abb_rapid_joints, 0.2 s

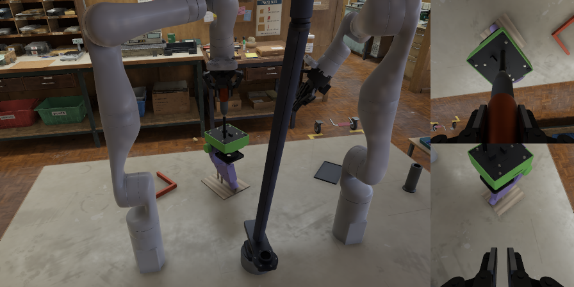R joints -74 -5 -55 108 -36 83 106, 356 -231 361, 9 52 -85, 98 -18 0, 11. L joints 0 8 -63 82 22 82 128, 356 37 436, 32 -7 -94, 18 98 -1, 34. Camera -644 199 813, 86 -11 -50, -14 -99 -3
T_ROB_R: MoveAbsJ [-74.2,-5.1,-55.0,107.9,-35.9,82.6,106.3], vmax, fine, tool0;
T_ROB_R: g_MoveTo 11.0;
T_ROB_L: MoveAbsJ [0.0,8.3,-62.7,81.9,22.0,81.7,127.9], vmax, fine, tool0;
T_ROB_L: g_MoveTo 34.0;

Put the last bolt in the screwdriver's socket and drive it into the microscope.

T_ROB_L: MoveAbsJ [-0.4,8.2,-62.7,83.0,21.7,80.6,127.9], vmax, fine, tool0;
T_ROB_L: g_MoveTo 0.0;
